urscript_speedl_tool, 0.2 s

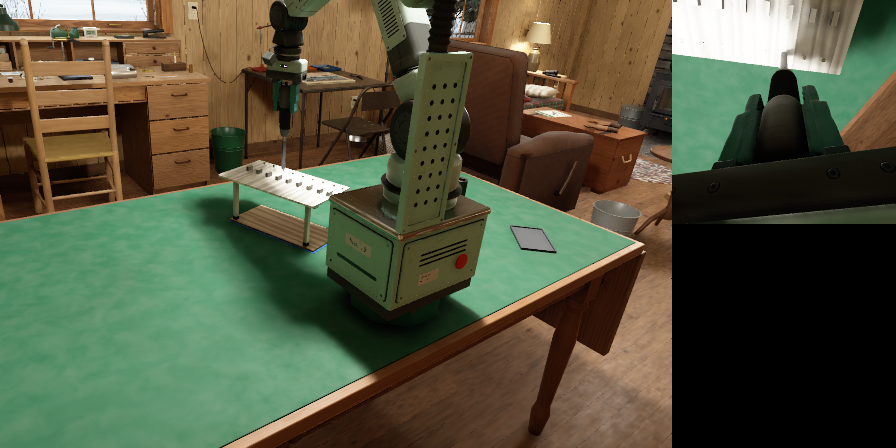R -108 318 1382, 0 100 0, -97 0 26, 34. Camera 1392, 3 42 90, 100 -8 0

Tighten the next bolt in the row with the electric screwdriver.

speedl(in_tool([0.002, 0.004, 0.008, 0.00, 0.00, 0.00]), a=5)
rq_move(255)
